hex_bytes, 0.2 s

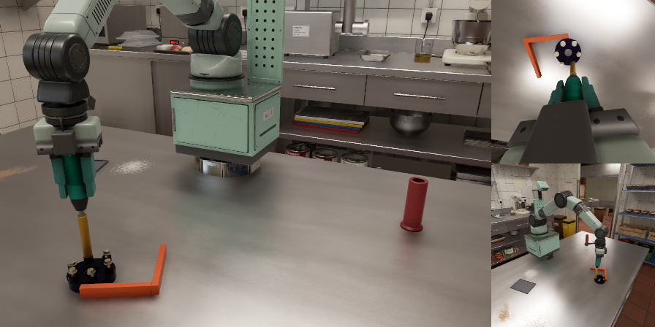R -291 313 684, 0 100 1, -99 0 -15, 33. Camera 480, 0 36 93, 100 0 0

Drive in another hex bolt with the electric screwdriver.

81077A7F4800800800FFF
